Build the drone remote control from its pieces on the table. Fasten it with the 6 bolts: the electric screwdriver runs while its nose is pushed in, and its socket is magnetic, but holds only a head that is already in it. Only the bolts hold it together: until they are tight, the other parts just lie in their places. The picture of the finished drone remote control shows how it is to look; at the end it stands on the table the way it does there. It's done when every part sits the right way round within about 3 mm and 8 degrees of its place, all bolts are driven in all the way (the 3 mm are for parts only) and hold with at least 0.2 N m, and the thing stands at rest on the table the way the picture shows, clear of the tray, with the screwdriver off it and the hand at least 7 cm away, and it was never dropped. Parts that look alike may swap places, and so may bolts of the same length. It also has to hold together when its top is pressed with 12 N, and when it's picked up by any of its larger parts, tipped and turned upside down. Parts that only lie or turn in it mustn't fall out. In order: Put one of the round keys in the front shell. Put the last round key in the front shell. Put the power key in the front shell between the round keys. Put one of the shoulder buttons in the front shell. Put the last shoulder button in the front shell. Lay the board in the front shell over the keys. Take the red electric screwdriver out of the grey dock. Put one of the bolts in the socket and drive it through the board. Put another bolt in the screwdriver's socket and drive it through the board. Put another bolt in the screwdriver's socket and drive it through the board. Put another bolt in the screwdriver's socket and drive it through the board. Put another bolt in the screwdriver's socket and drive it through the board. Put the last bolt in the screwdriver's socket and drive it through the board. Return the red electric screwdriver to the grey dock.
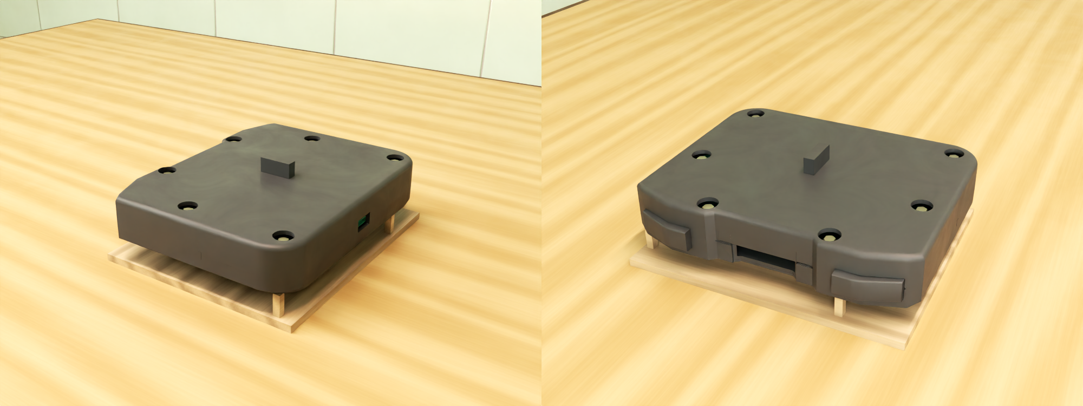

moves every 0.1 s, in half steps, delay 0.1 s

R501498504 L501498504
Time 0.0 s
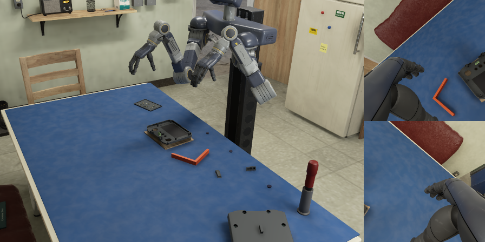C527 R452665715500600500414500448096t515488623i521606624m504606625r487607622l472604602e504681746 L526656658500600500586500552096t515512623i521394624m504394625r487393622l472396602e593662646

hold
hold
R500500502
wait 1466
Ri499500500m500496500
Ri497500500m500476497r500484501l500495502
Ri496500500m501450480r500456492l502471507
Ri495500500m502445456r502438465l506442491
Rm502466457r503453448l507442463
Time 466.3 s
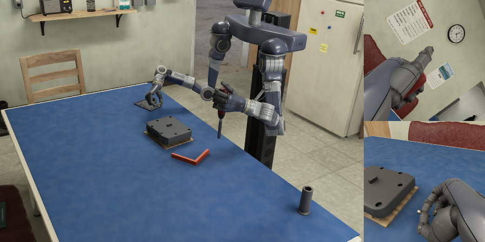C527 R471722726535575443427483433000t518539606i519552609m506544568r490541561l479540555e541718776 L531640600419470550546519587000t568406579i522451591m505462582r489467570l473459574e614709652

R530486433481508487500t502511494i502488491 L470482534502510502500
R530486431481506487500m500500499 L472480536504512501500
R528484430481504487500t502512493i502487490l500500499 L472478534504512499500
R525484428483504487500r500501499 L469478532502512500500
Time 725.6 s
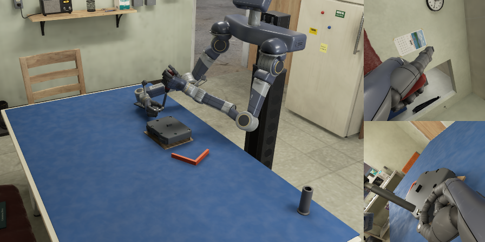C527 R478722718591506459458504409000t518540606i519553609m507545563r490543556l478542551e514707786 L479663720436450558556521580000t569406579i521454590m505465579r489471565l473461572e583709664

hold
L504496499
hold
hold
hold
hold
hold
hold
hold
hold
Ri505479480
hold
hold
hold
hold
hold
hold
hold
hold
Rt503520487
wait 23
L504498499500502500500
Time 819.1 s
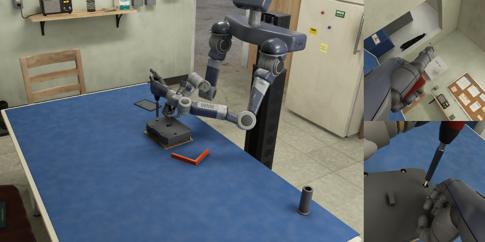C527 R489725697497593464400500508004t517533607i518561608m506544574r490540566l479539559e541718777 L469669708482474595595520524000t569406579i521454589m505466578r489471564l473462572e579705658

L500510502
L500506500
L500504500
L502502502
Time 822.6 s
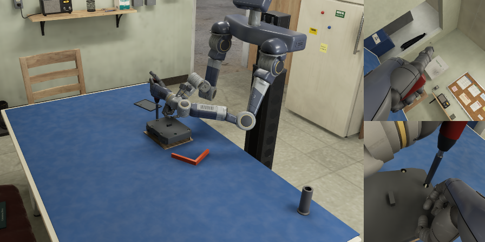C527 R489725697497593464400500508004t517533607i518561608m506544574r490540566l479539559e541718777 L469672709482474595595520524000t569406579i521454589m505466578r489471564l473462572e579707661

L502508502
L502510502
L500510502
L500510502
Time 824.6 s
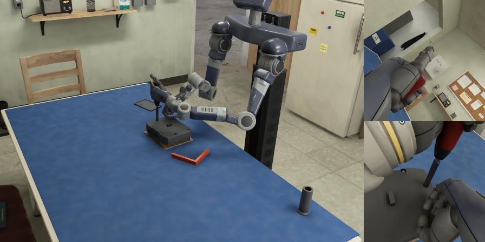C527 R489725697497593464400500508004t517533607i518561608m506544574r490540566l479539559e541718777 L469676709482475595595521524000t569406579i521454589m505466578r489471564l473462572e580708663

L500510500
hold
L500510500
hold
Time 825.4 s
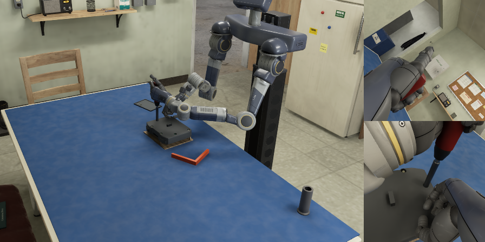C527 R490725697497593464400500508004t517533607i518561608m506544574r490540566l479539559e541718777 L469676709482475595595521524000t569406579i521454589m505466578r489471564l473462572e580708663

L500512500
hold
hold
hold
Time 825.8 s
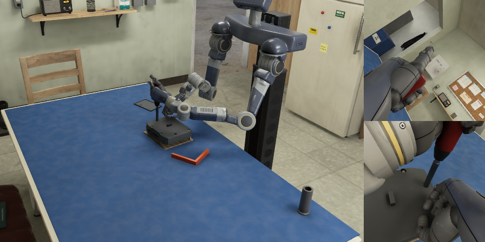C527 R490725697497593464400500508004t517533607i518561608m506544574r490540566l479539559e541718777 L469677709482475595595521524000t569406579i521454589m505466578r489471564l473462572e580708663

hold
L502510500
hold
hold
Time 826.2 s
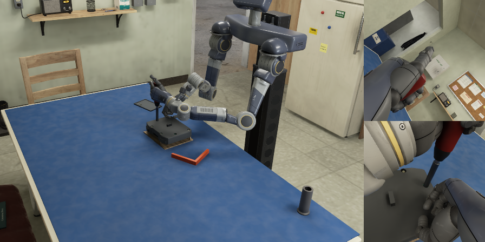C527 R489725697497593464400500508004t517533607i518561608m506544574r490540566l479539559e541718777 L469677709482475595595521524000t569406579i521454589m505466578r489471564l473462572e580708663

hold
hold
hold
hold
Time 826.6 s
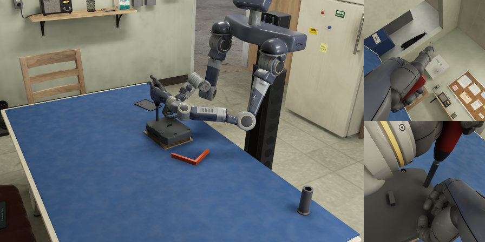C527 R489725697497593464400500508004t517533607i518561608m506544574r490540566l479539559e541718777 L469677709482475595595521524000t569406579i521454589m505466578r489471564l473462572e580708663

hold
hold
hold
hold
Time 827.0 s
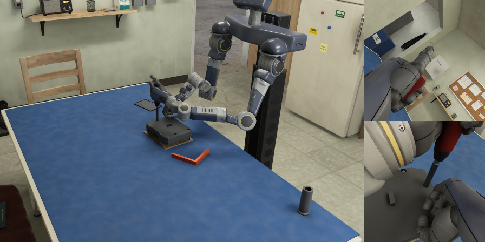C527 R489725697497593464400500508004t517533607i518561608m506544574r490540566l479539559e541718777 L469677709482475595595521524000t569407579i521454589m505465579r489471564l473462572e580708663

hold
hold
hold
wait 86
R500506502
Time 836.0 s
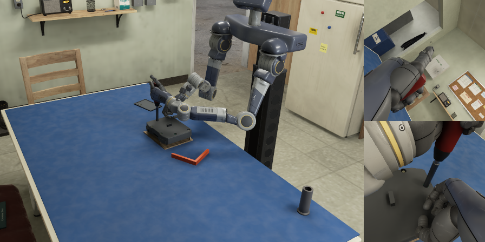C527 R489725697497593464400500508004t517533607i518561608m506544574r490540566l479539559e541718777 L469677709482475595595521524000t569407579i521454589m505465579r489471564l473462572e580708663

R500516502
R500518502 L500504498
R500512500 L500500498
R500508502 L500498500
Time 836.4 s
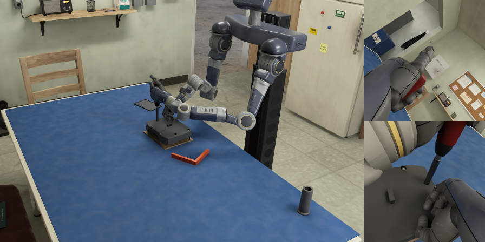C527 R489728697497593464400500508003t518534606i518560608m506544574r490540566l479539559e543718778 L469677709482475595595521524000t569406579i521454589m505465579r489471564l473462572e580708663

L500496500
L500492500
R502506502 L500484500
L502478500
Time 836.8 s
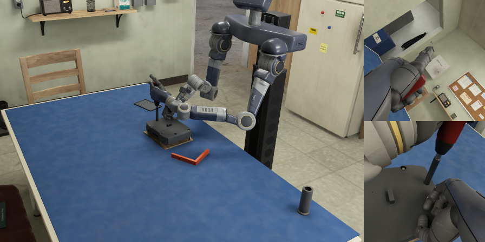C527 R489728697497593463400500508003t518533606i518560607m506544574r490540566l479539559e543718778 L469676708482474595595520524000t569406579i521454589m505466578r489471564l473462572e580708663

R504506501502500500500i499501501 L502476502
R503494504 L502482502
R499480506502498500500t499499501 L500486502
R489470516504492497500 L503486504
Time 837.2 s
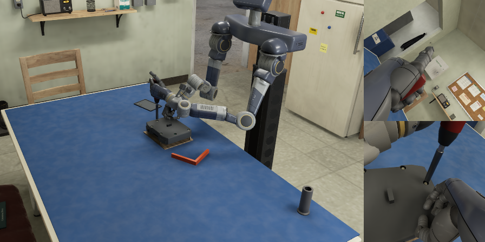C527 R489727697497593465400500508004t518534606i518561608m506544574r490540566l479539559e543718778 L469672708482474595595520524000t569406579i521454589m505466578r489471564l473462572e579707662

R479470530507486497500i500499500 L505484505
R470474544509480496500t500501500 L507484505498500502500
R464482556511474494500 L507482507e499496492
R458490567511470494500 L507482507498500502500
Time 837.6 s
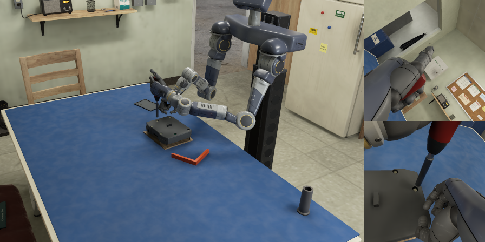C527 R484721705504595470400503496004t517533607i518560608m506544574r490540566l479539559e540718777 L470669709482474595595521524000t569406579i521454589m505466578r489471564l473462572e579707661

R452494572511468494500 L507482507
R451498576509466494500 L509482506498500502500
R450500579507464495500 L509482506499500504500
R446502579503464495500 L511484506
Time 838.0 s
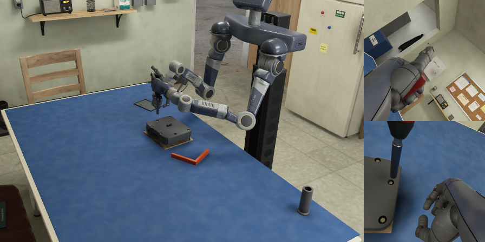C527 R474721722515597480405509472003t517534607i518560608m506544574r490540566l479539559e537717780 L471665710482474595594523524000t569406579i521454589m505466578r489471564l473462572e579706660

R444504580502464498500 L511482506500500502500
R444506582500464498500 L509484506500500502500
R446506581498464500500e459484530 L509484506501500504500
R447510577496466503500 L509484506
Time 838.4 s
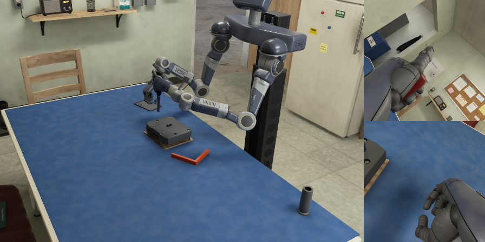C527 R462722739523596485416512447003t517534607i518560608m506544574r490540566l479539559e530715783 L473662711483473595594524524000t569406579i521454589m505466578r489471564l473462572e580707661

R447514573494466503500 L509484506500500502500
R450518572491466506500 L509484504500500502500
R455520574489466508500 L509484502501500504500
R455522574490468510500 L509484502
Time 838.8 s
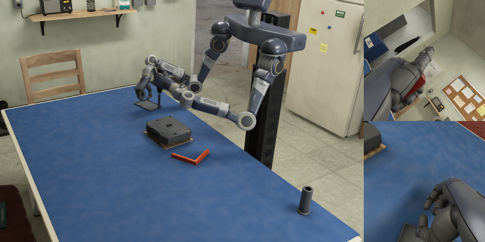C527 R450726756523596486432506427003t517534607i518560608m506544574r490540566l479539559e522711790 L474659712483471594593526525000t569406579i521454589m505466578r489471564l473462572e580707661

R456520569490470510500 L509486504500500502500
R462522558490474510500 L507488503500500502500
R470526544492478510500 L507488503
R479532530496484509500 L506490501e497494494
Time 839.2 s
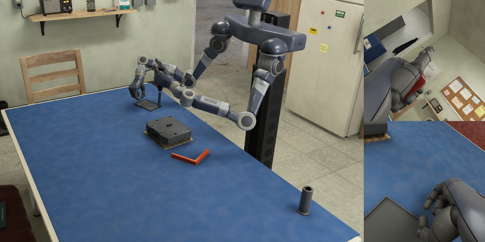C527 R441731770520596483450495414003t517534607i518560608m506544574r490540566l479539559e514705796 L475657713483470594593527525000t569406579i521454589m505466578r489471564l473462572e580707661

R489536518497492507500 L504494499500500502500
R500530508 L504496499
R505522503500498502500
R504512501 L504496499498500500500
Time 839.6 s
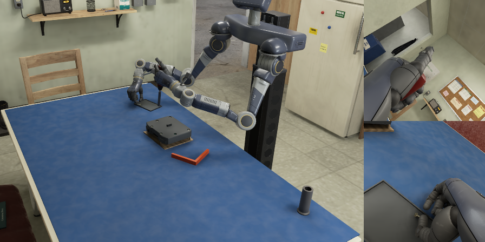C527 R438738774518597482455492411003t517534607i518560608m506544574r490540566l479539559e512703798 L475656713484469594593527525000t569406579i521454589m505466578r489471564l473462572e580707662

R504502499500500500500
hold
hold
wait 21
R502500500
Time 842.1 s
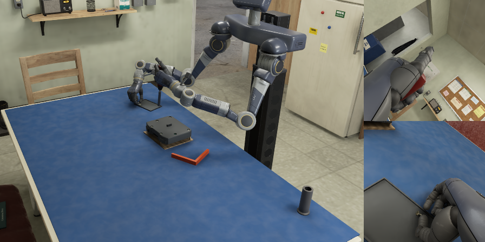C527 R438739774518597482456492411003t517534607i518560608m506544574r490540566l479539559e512703798 L475656713484470594593527525000t569406579i521454589m505466578r489471564l473462572e580707661

R502504500
R504506499
R504508499500502500500
R502508500
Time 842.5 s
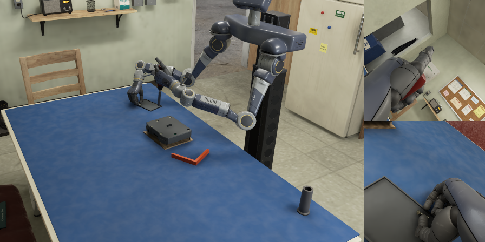C527 R438740774518597482455492411003t517534607i518560608m506544574r490540566l479539559e513704798 L475656713483470594593527525000t569406579i521454589m505466578r489471564l473462572e580707661

R502504500500500500500
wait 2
R502502502i500499500
R505502503
R505500505
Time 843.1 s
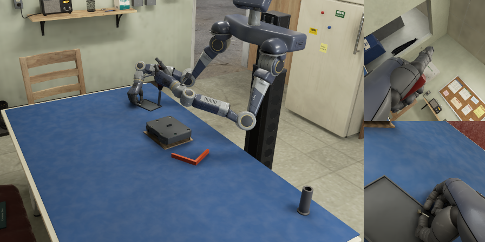C527 R438741774518597482455491411002t517534607i518560608m506544574r490540566l479539559e513704797 L475656713483470594593527525000t569406579i521454589m505466578r489471564l473462572e580707661

R505500505
R505500503
hold
R504500501t500504500i500495501
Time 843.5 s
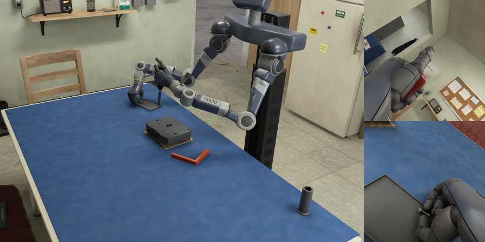C527 R439741774518597482455492411002t517534607i518559607m506544574r490540566l479539559e513704798 L475656713484470594593527525000t569406579i521454589m505466578r489471564l473462572e580707661

hold
hold
Rt500502500i501495500
hold
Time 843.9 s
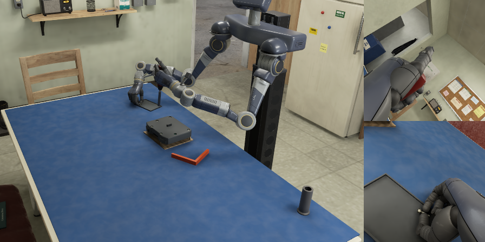C527 R439742775518597482455492411000t517538607i519555608m506544574r490540566l479539559e513704798 L475656713484470594593527525000t569406579i521454589m505466578r489471564l473462572e580707661

R502500500t500503500
Rt501503498i501496497m500500499
Rm500500498r500500498l500500499
Rt501504497i501495497
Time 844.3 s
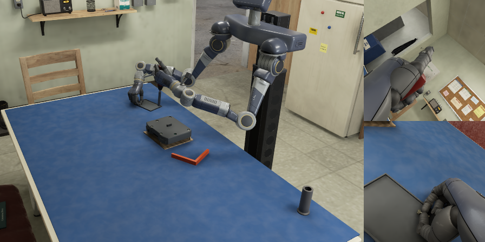C527 R439742775518597482455492411000t518539607i519552609m506544574r490540566l479539559e513704798 L475656713484470594593527525000t569406579i521454589m505466578r489471564l473462572e580707661

Rm500500498r500500498l500500498
Rt500505497i500494497m500500498r500500498
Rt500506497m500500498l500501498
Ri501493496m500500498
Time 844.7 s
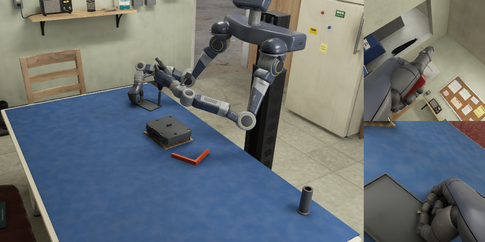C527 R439742775518597482455492411000t518539606i520552608m506544571r490540564l479539557e513704798 L475656713484470594593527525000t569406579i521454589m505466578r489471564l473462572e580707661

Rt501508497r500501499
Rt501508496i502492495r500501499
Rt501509496m500500499l500500499e492504467
Rt501509495i502491494r500500499
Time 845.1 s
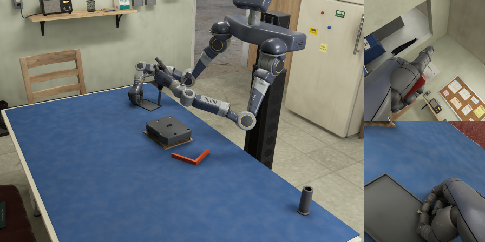C527 R439742775518597482455492411000t518539606i519552608m506544570r490541562l479540556e513704798 L475656713484470594593527525000t569406579i521454589m505466578r489471564l473462572e580707661

Rt501510495m500500499
Rt501510494i502490493r500500499
R502500500t501511494i502489493m500500499
Rr500500499l500500499
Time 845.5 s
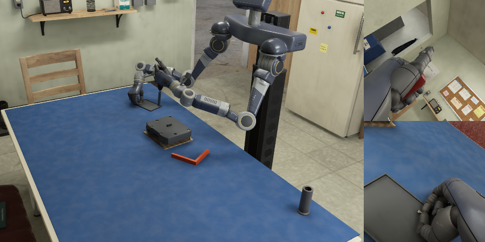C527 R439742775518597482455492411000t518539606i519552608m507544569r490541561l478540555e512705794 L475656713484470594593527525000t569406579i521454589m505466578r489471564l473462572e580707661

Rt501512493i502488492m500500499
hold
Rt502513492i502487491m500500499r499501499
Rt502514492
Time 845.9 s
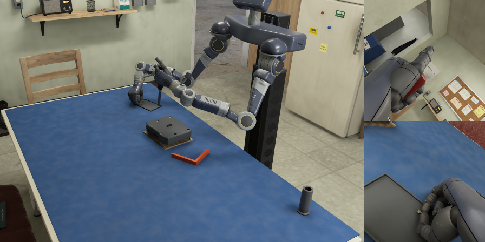C527 R439742775518597482455492411000t518539606i519552608m507544568r490541560l478540554e512704794 L475656713484470594593527525000t569406579i521454589m505466578r489471564l473462572e580707661

Rt502514491i503486490l501501499
Rt502515491m500500499r500500499
Ri503485489
Rt502516490r500500499l500500499
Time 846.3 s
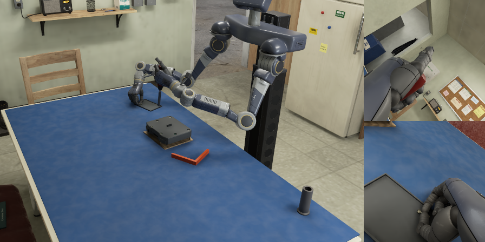C527 R439742775518597482455492411000t518539606i519552608m507544567r490542559l479541554e512704794 L475656713484470594593527525000t569406579i521454589m505466578r489471564l473462572e580707661

Rm500501499
Rt502517489i503484488
Rt503518489r500500499
Rt503518488i504483487m500500499
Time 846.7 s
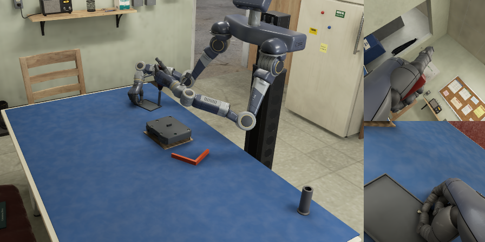C527 R439742775518597482455492411000t518539606i519552608m507545566r490542559l478541553e512704794 L475656713484470594593527525000t569406579i521454589m505466578r489471564l473462572e580707661

Rt503519488r500501499
Rt503519487i504482486m500500499l500501499
hold
Rm500500499r500500499
hold
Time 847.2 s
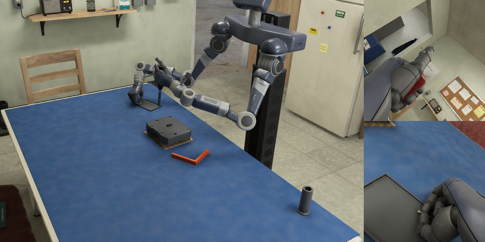C527 R439742775518597482455492411000t518539606i519552608m507545564r490543557l478542552e512704794 L475656713484470594593527525000t569406579i521454589m505466578r489471564l473462572e580707661

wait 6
R502496500
R502492500
R502488500
R502484500t503520486i504481485
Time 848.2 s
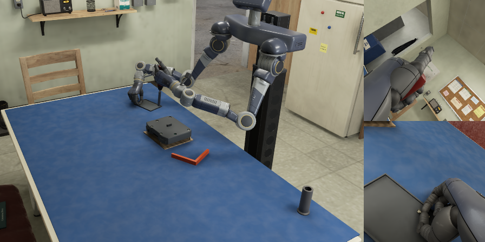C527 R439741775518597482455492411000t518539606i519552608m507545564r490542557l478542552e512704794 L475656713483470594593527525000t569406579i521454589m505466578r489471564l473462572e580707661

R504474499500500498500 L506496501
R507466495497500496500t503521485i505480484 L506496501498502500500
R515466483496500491500i505480483m500500499r500501499l500500499 L509496502498504502500
R521470472493500483500 L511494504501506504500
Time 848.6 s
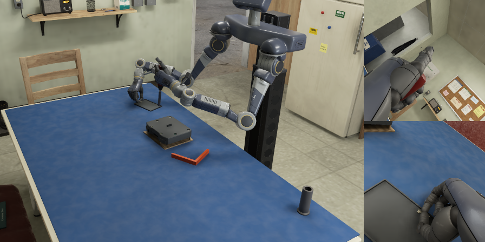C527 R439736774520596481455492411000t518539606i519552608m507545564r490542557l478542552e511704794 L475656714484470594593527525000t569406579i521454589m505466578r489471564l473462572e580707661

R526472465490500478500 L516492507501508504500
R529476460489502474500 L520492508499508504500
R532478455489502472500 L522494508499510504500
R536482451489500472500 L522496508501510504500
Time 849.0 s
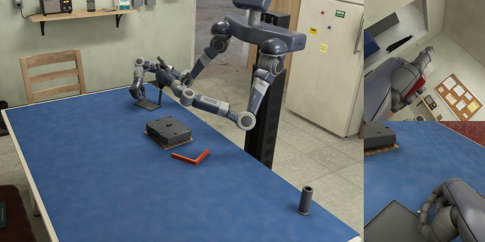C527 R445731767534590474453493412000t518539606i519552608m507545563r490543556l478542551e510703792 L478655715490469595593530520000t569406579i521454589m505466578r489471564l473462572e580707661

R534484451489500472500 L520496508501510504500e500498498
R532486455489500472500 L522496510501510506500
R534488455487500472500 L520496508501508506500
R536490455487500472500 L518496509499508506500
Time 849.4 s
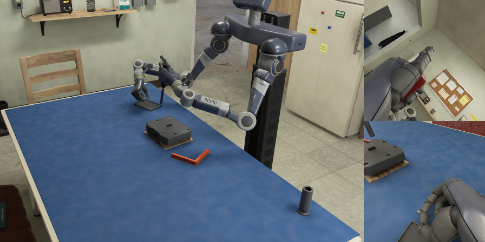C527 R452727756553578467452496413000t518539606i519552608m507545563r490543556l478542551e510704788 L483654717498468595594532513000t569406579i521454589m505466578r489471564l473462572e580707662

R536492453487500472500 L520496510499510506500
R534494453487500474500 L522498510501510504500
R534494455487498474500 L520500510501508504500
R534492455489498472500 L520500510501508506500
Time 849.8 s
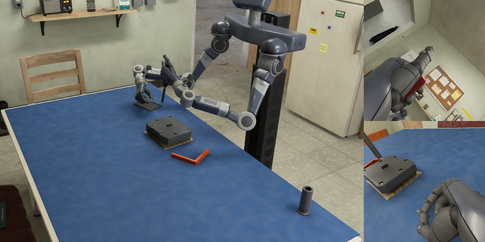C527 R460725745567562460451497413000t518539606i519552608m507545563r490543556l478542551e512705783 L487654719505467594593535507000t569406579i521454589m505466578r489471564l473462572e581708663

R534492453489498472500 L518500509501508506500
R534494453487500472500 L518502509501508506500e500498498
R534496453487500472500 L518504509501508506500
R534498453489498472500 L520506508501508506500
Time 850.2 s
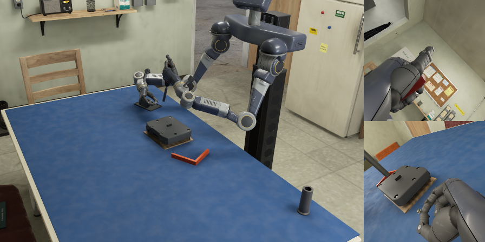C527 R467723735579542456452499412000t517539606i519552608m507545563r490543556l478542551e514707779 L490655721512466593592539502000t569406579i521454589m505466578r489471564l473462572e581708664

R536498455489498472500 L520508510501508506500
R539496456489498474500 L518508509501506506500
R533498459490498478500 L516508507501506506500
R526502467490500481500 L514512508501506504500
